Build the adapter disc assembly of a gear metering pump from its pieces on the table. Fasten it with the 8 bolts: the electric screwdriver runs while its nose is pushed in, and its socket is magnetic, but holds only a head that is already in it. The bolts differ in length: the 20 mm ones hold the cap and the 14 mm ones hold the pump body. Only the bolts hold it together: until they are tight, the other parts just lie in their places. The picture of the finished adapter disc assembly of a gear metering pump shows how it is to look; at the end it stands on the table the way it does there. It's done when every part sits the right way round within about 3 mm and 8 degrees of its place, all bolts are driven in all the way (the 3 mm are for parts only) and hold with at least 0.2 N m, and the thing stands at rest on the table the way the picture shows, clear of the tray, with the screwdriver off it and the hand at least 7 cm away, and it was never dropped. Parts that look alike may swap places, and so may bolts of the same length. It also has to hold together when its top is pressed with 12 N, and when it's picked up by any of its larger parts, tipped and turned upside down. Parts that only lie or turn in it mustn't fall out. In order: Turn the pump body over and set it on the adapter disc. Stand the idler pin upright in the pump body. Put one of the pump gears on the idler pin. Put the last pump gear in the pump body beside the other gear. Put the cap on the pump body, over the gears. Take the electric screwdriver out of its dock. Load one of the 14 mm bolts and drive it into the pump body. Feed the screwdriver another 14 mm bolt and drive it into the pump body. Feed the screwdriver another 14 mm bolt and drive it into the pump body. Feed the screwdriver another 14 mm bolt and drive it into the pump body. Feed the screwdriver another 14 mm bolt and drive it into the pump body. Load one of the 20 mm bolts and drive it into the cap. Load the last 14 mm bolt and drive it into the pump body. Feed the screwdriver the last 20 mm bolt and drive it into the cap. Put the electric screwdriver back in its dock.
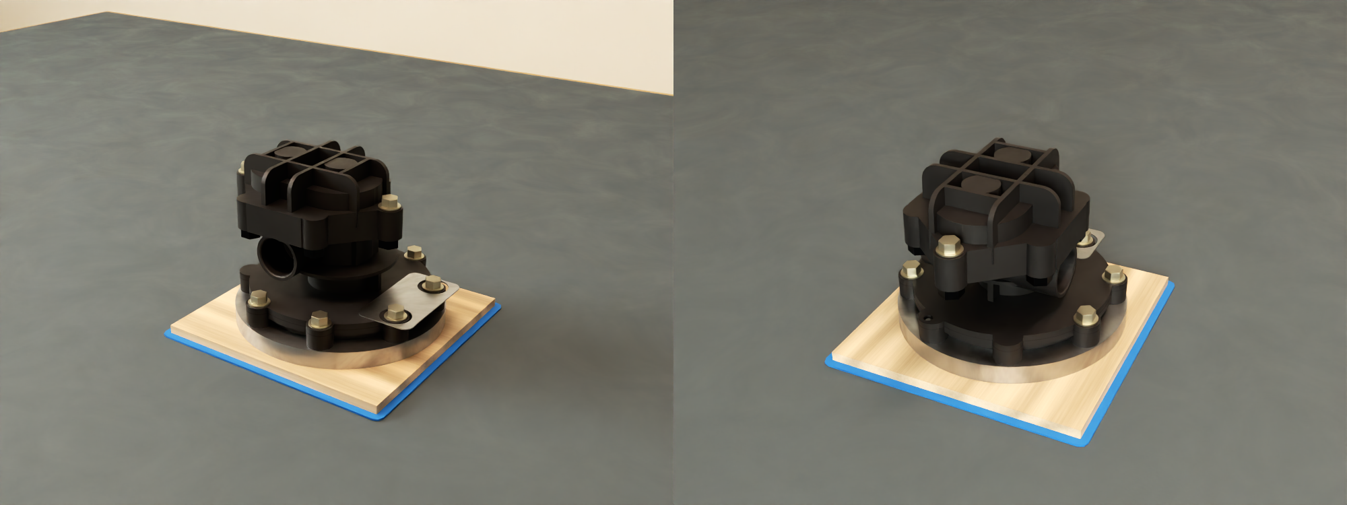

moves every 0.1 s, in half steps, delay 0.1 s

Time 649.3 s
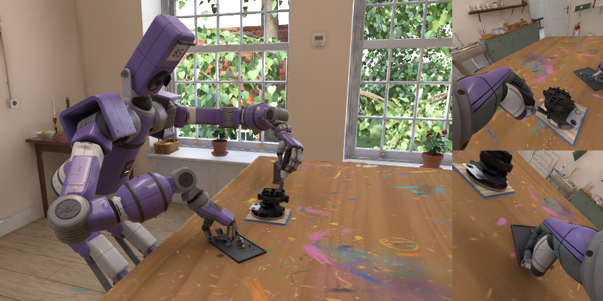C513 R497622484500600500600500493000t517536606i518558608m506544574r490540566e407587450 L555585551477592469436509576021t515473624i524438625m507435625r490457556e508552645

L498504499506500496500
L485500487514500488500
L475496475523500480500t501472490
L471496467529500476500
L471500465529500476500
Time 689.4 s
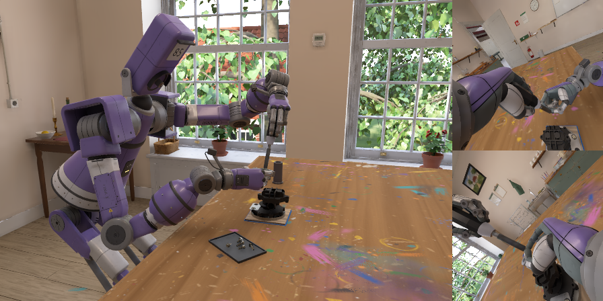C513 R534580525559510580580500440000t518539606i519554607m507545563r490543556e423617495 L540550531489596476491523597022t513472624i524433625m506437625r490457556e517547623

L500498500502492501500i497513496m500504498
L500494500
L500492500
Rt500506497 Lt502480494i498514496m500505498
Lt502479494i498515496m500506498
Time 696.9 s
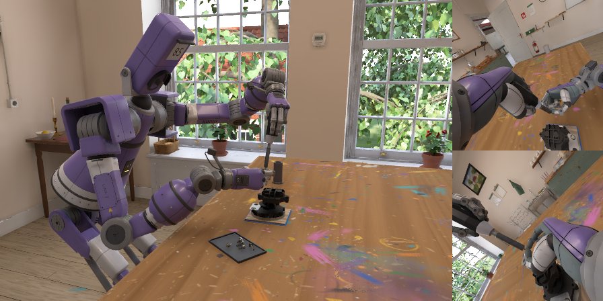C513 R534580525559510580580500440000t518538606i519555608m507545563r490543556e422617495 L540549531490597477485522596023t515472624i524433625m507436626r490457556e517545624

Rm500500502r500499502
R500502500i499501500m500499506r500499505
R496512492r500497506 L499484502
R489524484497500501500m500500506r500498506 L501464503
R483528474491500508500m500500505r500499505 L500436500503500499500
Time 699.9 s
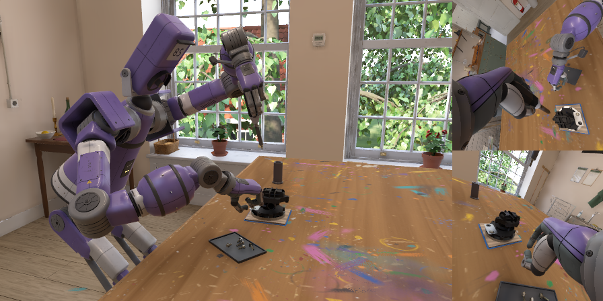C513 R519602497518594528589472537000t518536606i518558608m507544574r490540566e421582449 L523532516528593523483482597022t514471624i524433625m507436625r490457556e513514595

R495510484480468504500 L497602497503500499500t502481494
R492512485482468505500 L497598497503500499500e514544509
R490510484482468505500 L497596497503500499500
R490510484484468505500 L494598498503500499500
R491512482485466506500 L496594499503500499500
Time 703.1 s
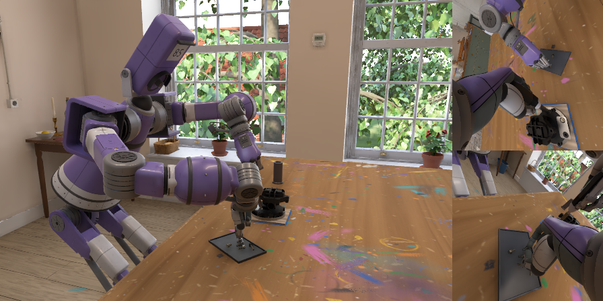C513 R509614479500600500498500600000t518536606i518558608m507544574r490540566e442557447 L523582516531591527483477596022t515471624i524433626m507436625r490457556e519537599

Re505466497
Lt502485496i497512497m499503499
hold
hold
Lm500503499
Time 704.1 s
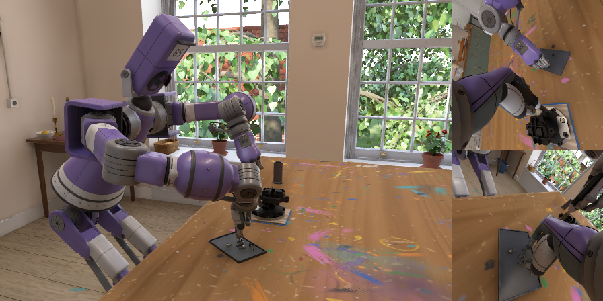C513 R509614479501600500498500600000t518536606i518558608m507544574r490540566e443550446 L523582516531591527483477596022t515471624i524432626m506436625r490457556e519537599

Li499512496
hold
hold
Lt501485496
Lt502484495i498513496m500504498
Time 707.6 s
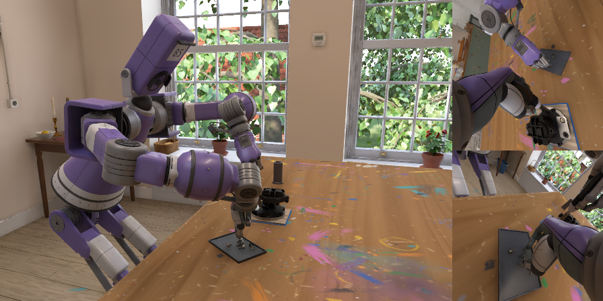C513 R509614479501600500498500600000t518536606i518558608m507544574r490540566e443550446 L523582516531591527483477596021t515471624i524432625m506437625r490457556e519537599

hold
hold
Lt501481494
Li498515496
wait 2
Lt502482494
Lt502483495m500504499
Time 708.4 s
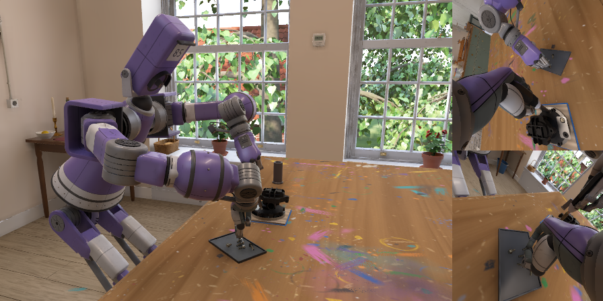C513 R509614479501600500498500600000t518536606i518558608m507544574r490540566e443550446 L523582516531591527483477596021t514471624i524433625m506437625r490457556e519537599

Li498514496
hold
Lt502484496
Lt502485496m500504499
Li497513496m500503499
Lt502486496i498512496
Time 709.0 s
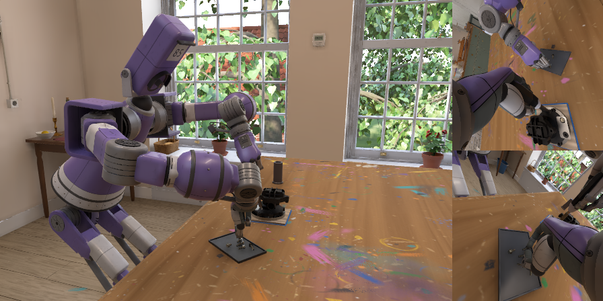C513 R509614479501600500498500600000t518536606i518558608m507544574r490540566e443550446 L523582516531591527483477596022t514471624i525433625m506437626r490457556e519537599

Lt502487496
Li498511497m501502499
Lt502486496i498512497
Lt502484496m500503499
Lt502482495i498514496m500504499
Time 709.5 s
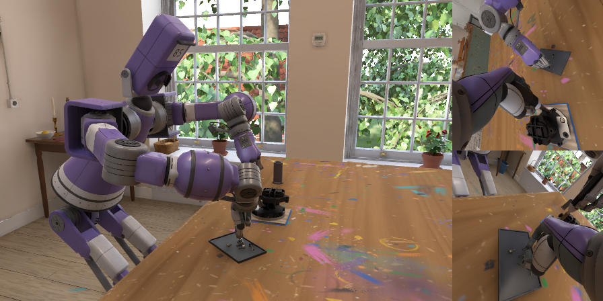C513 R509614479501600500498500600000t518536606i518558608m507544574r490540566e443550446 L523582516531591527483477596022t515471624i524433625m507436625r490457556e519537599

Lt502483495
hold
Lt502485496i498513496
Lt502486496m500503499
Li498512496
hold
Lt501487497m500502499
Lt501486496m500503499
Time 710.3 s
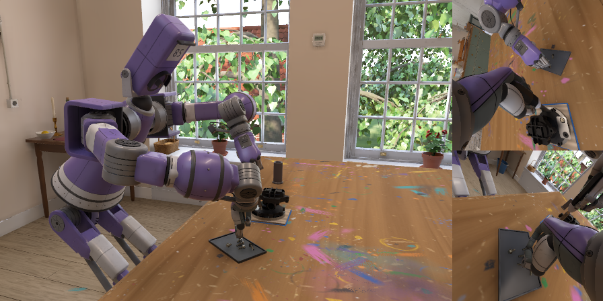C513 R509614479501600500498500600000t518536606i518558608m507544574r490540566e443550446 L523582516531591527483477596022t515471624i525432625m507436626r490457556e519537599

Lt501485496i497513497
hold
Lt502484495i498513496
Lt502485496
Lt501486496i498512496
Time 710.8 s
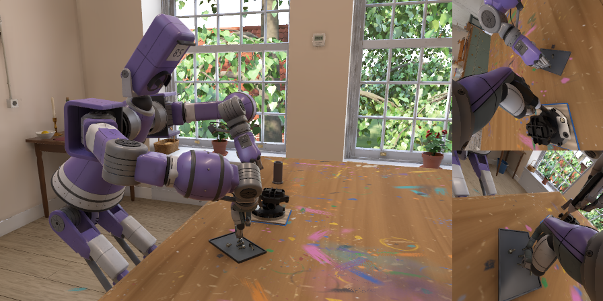C513 R509614479501600500498500600000t518536606i518558608m507544574r490540566e443550446 L523582516531591527483477596022t515471624i524433626m507436626r490457556e519537599

Lm500502499
hold
Lm500503499
R500500500500498500500 L500500500t502484495i498513496
R498502499500492500500 L501506498499498504500
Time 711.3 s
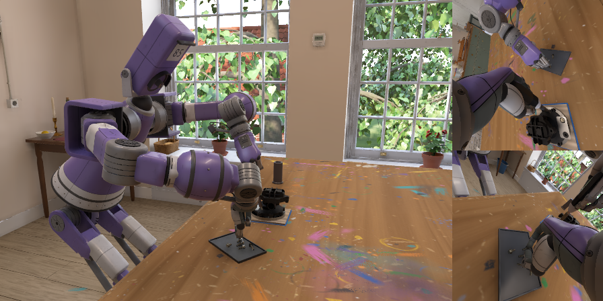C513 R509614479501600500498500600000t518536606i518558608m507544574r490540566e443550446 L523582516531591527483477596022t515471624i524432625m507436625r490457556e519537599

R496502501500484500500 L499510496500496506500
R496504501500476500500 L499510497t501484495i498514496m500504498
R494506500500470500500 L498508499
R493508502500468500500 L500506500t501483495
R493508502500466500500e524498516 L500506500t501482495m500504499
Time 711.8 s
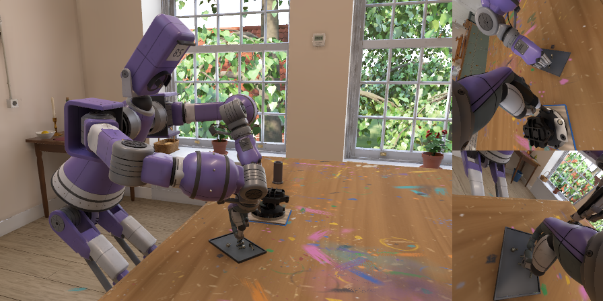C513 R508615479501600501478500598000t518536606i518558608m507544574r490540566e446551448 L522584515528592528482477596022t515471624i524432625m507437625r490457556e519539598

R493508502497466501500 L500506500t501481494i498515496
R493506502497466501500 L498506499m500505499
R493508502500466500500 L498506499t502481494
R494506500500466500500 L499506497t502482495i498514496m500504499
R494508500500466500500 L499506497499500502500t502483495i498513496
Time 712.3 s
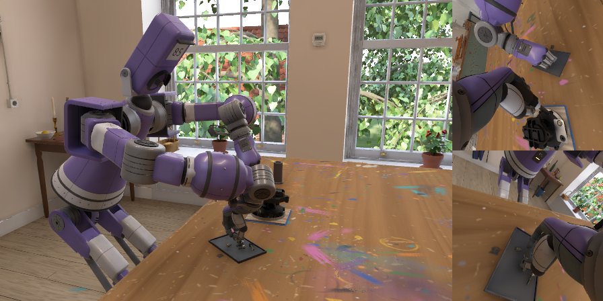C513 R506617480501600501448500585000t518536606i518558608m507544574r490540566e452552453 L522585514528592528482477596021t514471624i524433626m507437625r490457556e519539598

R493508502500466500500 L503504503494500506500t502484496m500503499
R493506502500466500500 L514498515485500514500t502485496i499512496
R496506501497468501500e517494512 L526494530476500522500m500502499
R496506501497474501500 L532494538473500525500
R497506501500480500500 L532498538474500523500
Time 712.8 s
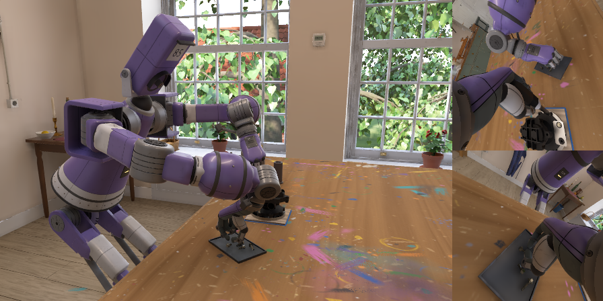C513 R504619480500600500424500565000t518536606i518558608m507544574r490540566e456552456 L525584518517597516484487598022t514472624i524433625m507437625r490457556e519542605

R498508499500488500500 L529502535477500520500t502484496m500503499
R498514499 L523500526480500517500t502483495i498513496
R500514500 L516498516488500511500
R500512500 L506500506i498512496
R499508497 Lt503484495
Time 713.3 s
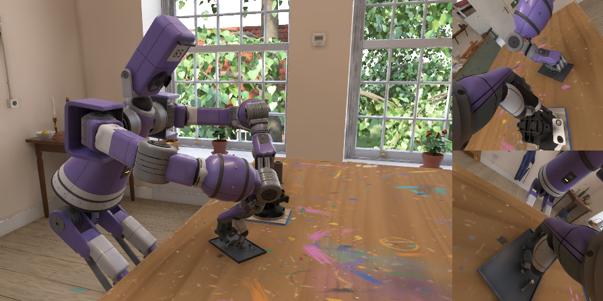C513 R504622480500600500420500560000t518536606i518558608m507544574r490540566e458553457 L530584524503600500485500599022t514471624i525433625m507437625r490457556e518549620

R497504495t500499500
R497502495
R497502497 Lt503482495i497513496m500504498
Ri500500501 Li497514496m500505498
R499502497 Lt503481494
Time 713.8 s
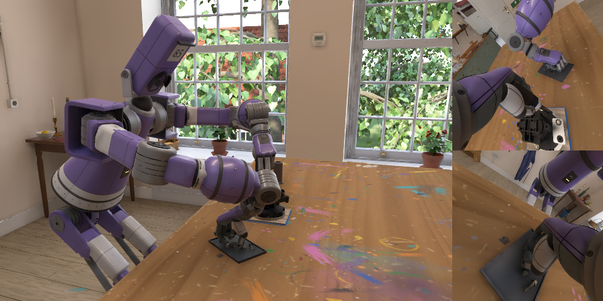C513 R503622479500600500420500560000t518536606i518558607m507544574r490540566e458554457 L530584524503600500485500599022t515471624i524433625m507437625r490457556e518550620

Lt503480494
hold
Lt502480494
hold
hold
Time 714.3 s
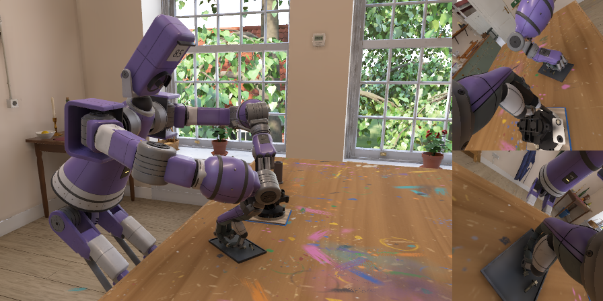C513 R503622479500600500420500560000t518536606i518558608m507544574r490540566e457554457 L530584524503600500485500599021t515471624i524433625m507437625r490457556e518550620

Lt502481494
Ri500501501
hold
Ri499501501
Lt501481494
hold
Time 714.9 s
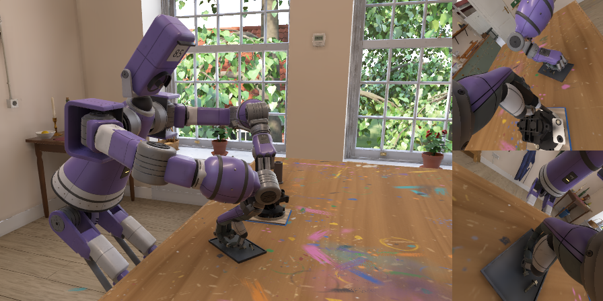C513 R503622479500600500420500560000t518536606i519558608m507544574r490540566e457554457 L530584524503600500485500599021t515471624i524433625m507437625r490457556e518550620

hold
hold
hold
Ri499501502
hold
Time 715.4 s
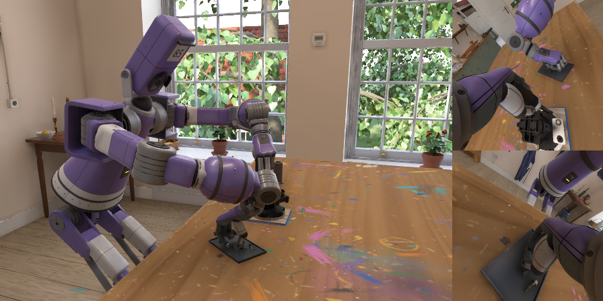C513 R503622479500600500420500560000t518536606i518558608m507544574r490540566e457554457 L530584524503600500485500599021t515471624i524433625m507437625r490457556e518550620

Ri499502502
hold
L502504501
L502510501
L500516500499500502500
L500518500
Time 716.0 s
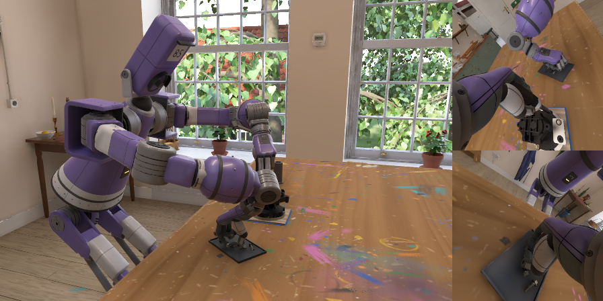C513 R503622479500600500420500560000t518536606i518558608m507544574r490540566e457554457 L531585524503600500485501599021t515471624i524433625m507437625r490457556e517550620

Ri499502501
Lt503481494
hold
Lt503480494
hold
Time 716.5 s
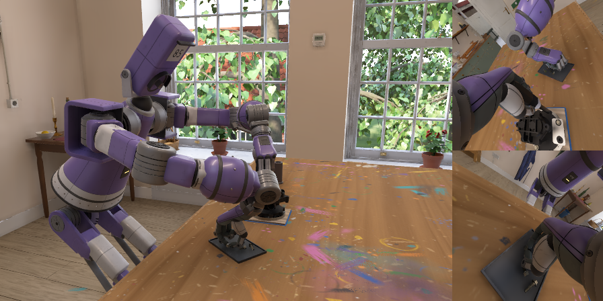C513 R503622479500600500420500560000t518536606i518558608m507544574r490540566e457554457 L531586524503600499485501599021t514471624i524433625m507437625r490457556e517551621

L499512502
hold
R500502500
Ri499503501
Rt500502500i500499500
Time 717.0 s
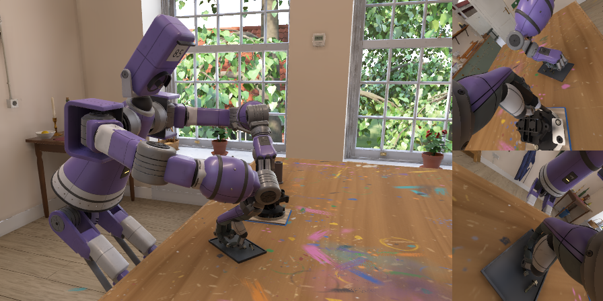C513 R503622479500600500420500560000t518536606i518558608m507544574r490540566e457554457 L531586524503600499485501599021t514471624i524433625m507437625r490457556e517551621

Rt500502499i500498499
Rt500504498i501495498m500500498r500500498
R502500501t500505497i501494497m500500497r500500497 L500510500
Rm500500497 L500512500
R500500500m500500497r500500497
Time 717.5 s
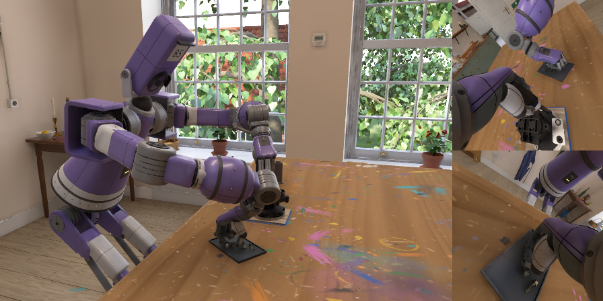C513 R503622479500600500420500560000t518538605i519555607m507544572r490540564e457554457 L531586524503600499485501599021t514471624i524433625m507437625r490457556e517551621

R500502500t501504499i501496499m500500497r500500497
Rm500500497
Ri501496498m500500497r500501497 Lm499505499
Rt501504499i501495498m500500497
Rm500500497r500501497 L498510499
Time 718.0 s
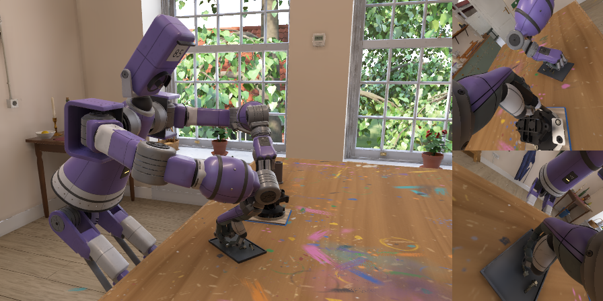C513 R503622479500600500420500560000t518540605i519554607m507544568r490540560e457554457 L531586524503600499485501599021t515471624i524433625m507437625r490457556e517551621

Rm500500497 Li499514496m500504498
Ri500495497r500501498 L500512500t502481494
Rm500501498
Rr500501499 Lt494479494m500499501
Rr500501499e482588511 Lt488477493i498516495m500498501e496518499
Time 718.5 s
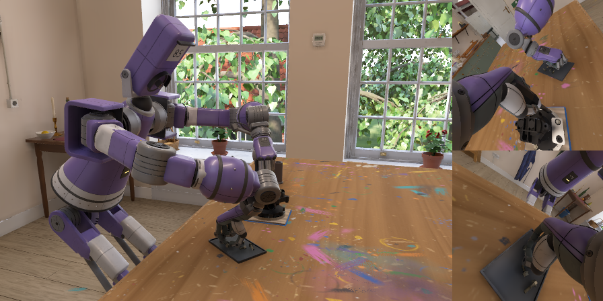C513 R503622479500600500420500560000t518540605i519554607m507544564r490542556e457554457 L531587524503600500484501599021t525473625i524432625m506441623r490457556e517551621

Rt500502499i500497498 Lt485478493i499513496m500504498
Rt500501500i500499500m500499501r500499500 L500510500t485479493i499512497
Rt500499500i500501500r500499501 Lt489481494i499509498m500511495
Rt500498500i500502500
Rt500497500i500502500 L504510501t485481494m501508496
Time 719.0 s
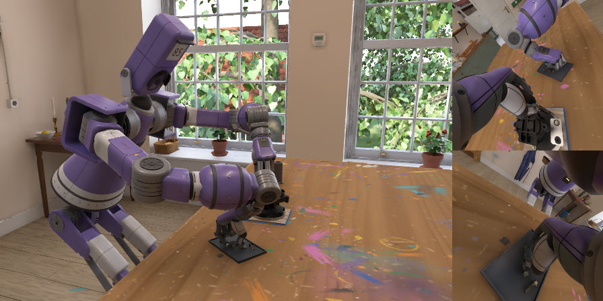C513 R503622479500600500420500560000t518539605i519555608m507544564r490542556e455565458 L530587524502600500484501599020t525471624i524435625m505437625r490457556e517553620

Ri500502500 L502510501501502498500
Ri499502500 Lm502505498
Rt501500500i499502500 Lt483483495i499508498
Rt500501500i499502500 Lt481485495m501505498
L504510501i499504499m500506498
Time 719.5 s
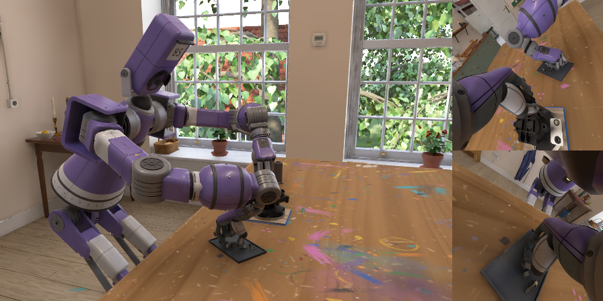C513 R503622479500600500420500560000t518536605i519557607m507544564r490542557e455565458 L530588524502600500484500599020t524472625i525437625m506437624r490457556e517553620

Lt487484495i499502499m500505498
Lt488484495m500506498
Ri500500501 Lm500507498
L506510500t487482494i499503499m500508497
Ri500499501 Lt487480493i499504499m500509497
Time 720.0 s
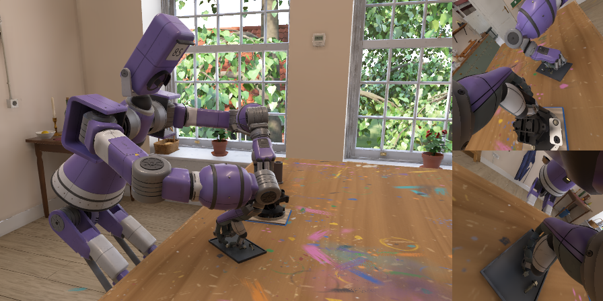C513 R503622479500600500420500560000t518537605i518558607m507544564r490542557e455565458 L530588524501600500484500599021t522473625i524437625m506437624r489456555e517553620

Ri500499500 Lt487478493
Lt486477492i499505499
hold
Li500504499
hold
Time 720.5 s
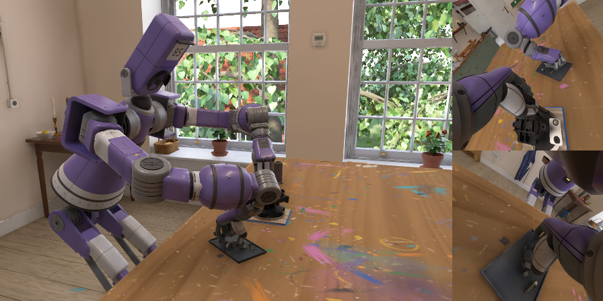C513 R503622479500600500420500560000t518537605i518557607m507544564r490542557e455565458 L530588524501600500485500599021t521473625i524438625m506437624r489456555e517554620

Lt487478493i500503499
Lt488479493i499502499
hold
Lm500508497
hold
Lt487478493m500509497
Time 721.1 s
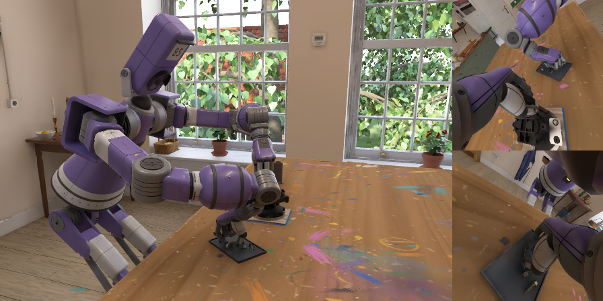C513 R503622479500600500420500560000t518537605i518557607m507544564r490542557e455565458 L530588524501600500485500599021t521473625i524437624m506437624r489456555e517553620

L506506502t487471489i499506499m499512496
L506498502t489462483i498510497m499516493
Ri500501500 L506494502t489462483
L506492500t488464484i498509497
L506490500i499507497m499515493
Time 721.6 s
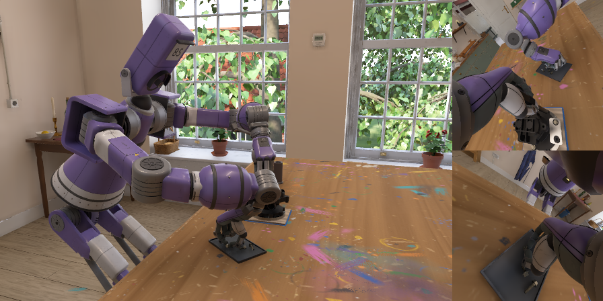C513 R503622479500600500420500560000t518537605i518557607m507544564r490542557e455565458 L530587524501600500485500599020t520473625i524438624m507437624r489456556e517553620

L506486500t487466486i499506498
L506484500t488469487i499505499m499512495
Lt491472489i499503499
Lt491474490m499512496
Ri500499500 Lt492476491i499502499
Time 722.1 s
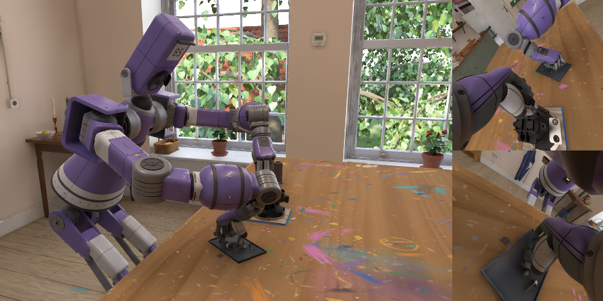C513 R503622479500600500420500560000t518537605i519558607m507544564r490542557e455565458 L530587524500600501485499599021t516473625i525438625m508435625r489456556e517553620

Lm498513495
Lt492477492i499502500
L506482500t492475491i499503499m498514494
L506476500t492474490i499504499m499515493
hold
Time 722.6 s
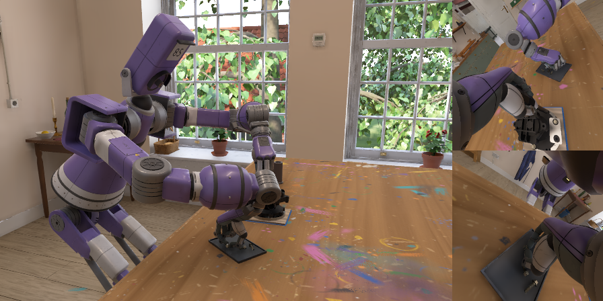C513 R503623479500600500420500560000t518537605i519557607m507544564r490542557e455565458 L530586524500600501485499599022t515473625i525437625m507435625r489456556e517553620

L507478498
Lt498475491m499518493
Lt500474490i499504499m498519492
Lt501473490
Ri500501501
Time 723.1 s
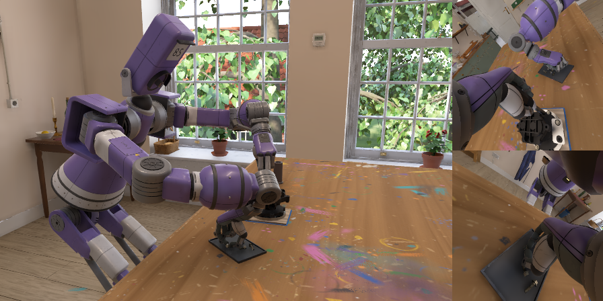C513 R503623479500600500420500560000t518537605i519557607m507544564r490542557e455565458 L530584524502600500485501599021t510471624i524438625m507433625r490457556e517552620

Lt501473490m499520491
Lt501473490
Lt502473490
hold
Ri499501501 Lt502473490
Lt502473490i499505498
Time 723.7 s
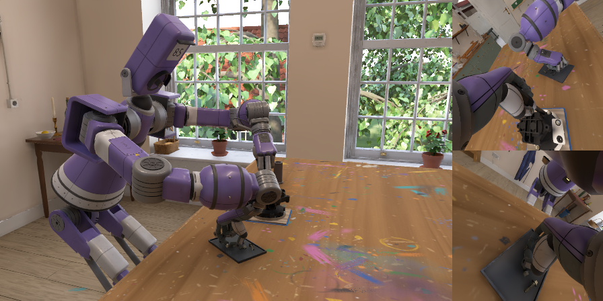C513 R503622479500600500420500560000t518537605i519557607m507544564r490542557e455565458 L531584524502600499485501599021t511471624i524438625m506433625r490457556e517552620

Lt503473490
Lm499520491
Lt503471489m499521491
Lt503470488i499506498m499521490
hold
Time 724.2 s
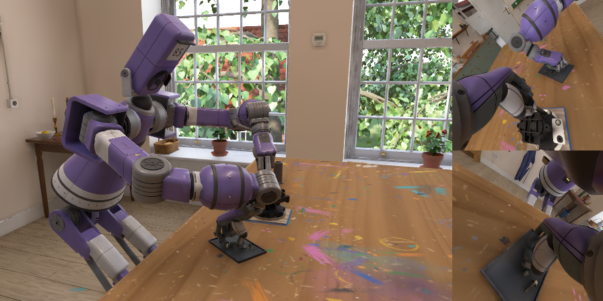C513 R503622479500600500420500560000t518537605i518557607m507544564r490542557e455565458 L531584524502600499484501599021t512471624i524438625m507433625r490457556e517552620

Lt503470488
Lt504470488m498522490
hold
Ri499502501
Lm497521490
